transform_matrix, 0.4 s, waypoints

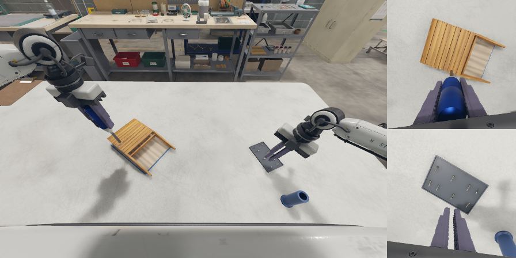R 407 -346 71, -1 22 -98, -73 -66 -14, 9. L 458 336 239, 0 -1 -100, -14 -99 1, 37. Base. Head 0 52. Camera 145 1 610, 62 0 -79, 0 -100 0
right matrix: 0.679 -0.734 -0.013 0.407 -0.715 -0.665 0.216 -0.346 -0.167 -0.137 -0.976 0.071; gripper: 0.009
left matrix: 0.990 -0.138 0.003 0.458 -0.138 -0.990 -0.006 0.336 0.003 0.005 -1.000 0.239; gripper: 0.037
base: 0.000 0.000 0.000
head: 0.002 0.907

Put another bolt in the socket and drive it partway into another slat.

right matrix: 0.404 -0.915 -0.015 0.413 -0.913 -0.404 0.054 -0.384 -0.056 -0.008 -0.998 0.049; gripper: 0.010
left matrix: 1.000 -0.016 0.009 0.471 -0.016 -1.000 0.001 0.389 0.009 -0.001 -1.000 0.231; gripper: 0.000
head: 0.003 0.909
